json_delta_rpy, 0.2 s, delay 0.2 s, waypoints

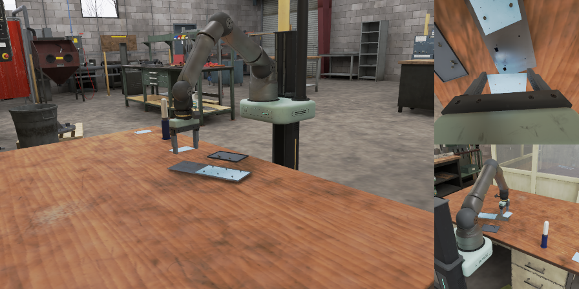R 615 156 832, -1 -1 -100, 100 8 -1, 89. Base. Camera 1337 1317 1209, -58 -77 -26, -79 61 -3

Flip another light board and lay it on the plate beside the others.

{"arm": {"position": {"x": -7.1, "y": 75.7, "z": -9.3}, "rotation": {"roll": 0.3, "pitch": -0.1, "yaw": 14.0}, "grip": 0.78}, "base": {"forward": 0.0, "left": 0.4, "turn_left": 0.0}}
